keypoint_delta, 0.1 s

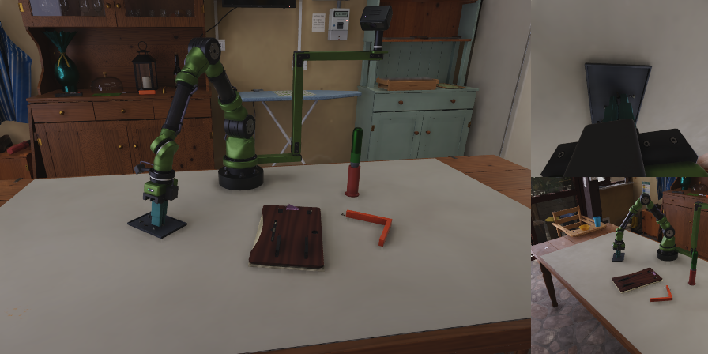R -309 488 915, -17 98 -6, -32 -11 -94, 6. Camera 507, 0 36 93, 100 0 0

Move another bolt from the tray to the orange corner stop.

R501493499501500504499499496
